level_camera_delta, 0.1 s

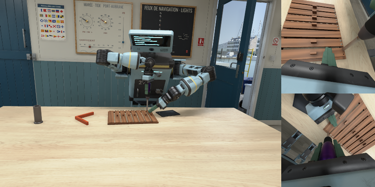R 61 282 1237, 0 100 0, -41 0 -91, 34. L 82 405 1182, -74 67 6, 8 0 100, 0. Base. Camera 1194, 1 23 97, 100 -4 0

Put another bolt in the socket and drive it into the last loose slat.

R500504500500500500466 L500502500500500500501
